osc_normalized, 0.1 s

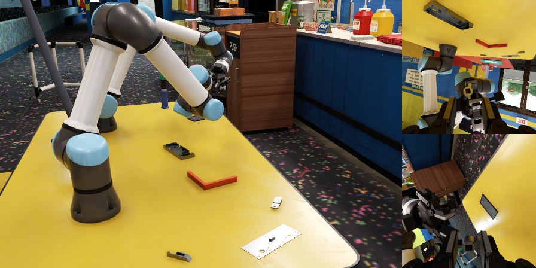R 542 93 229, 34 84 -43, -47 -24 -85, 26. L 582 193 230, -45 -84 -30, 89 -43 -13, 30. Camera 168 -1567 618, 19 93 -32, 98 -21 -3

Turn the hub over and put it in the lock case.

[-0.050, -0.020, -0.020, -0.096, -0.007, 0.026, 0.49, 0.007, 0.008, 0.006, 0.000, 0.000, 0.000, 0.30]
